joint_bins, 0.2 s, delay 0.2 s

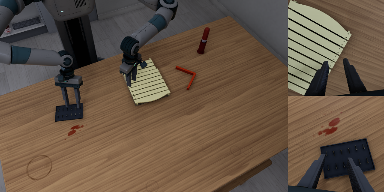R joints 99 33 -123 120 -123 73 -46, 595 -207 58, 38 -17 -91, -59 -80 -10, 54. L joints 83 28 -86 94 -96 91 96, 633 121 118, 0 0 -100, 51 -86 0, 36. Torso joints 663. Base. Camera 1363 -197 1133, -50 27 -82, 46 89 2

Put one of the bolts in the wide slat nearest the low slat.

123 127 127 128 119 131 122 86 128 128 128 128 128 128 128 72 129 128 128 128
